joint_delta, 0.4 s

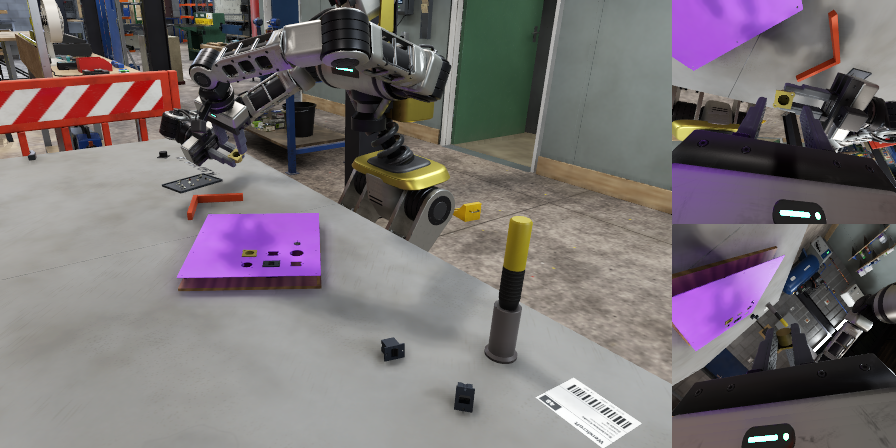R joints 47 37 -51 88 -50 80 130, 395 -43 157, -40 88 -26, -84 -25 48, 20. L joints 110 20 -113 86 -36 68 70, 410 -12 200, -34 -42 -84, 42 -87 26, 48. Torso joints 354. Base. Camera 838 1074 485, -50 -77 -39, -84 55 0

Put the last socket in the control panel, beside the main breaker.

R500500500500500500500490 L490491497501496491501494 B500500500
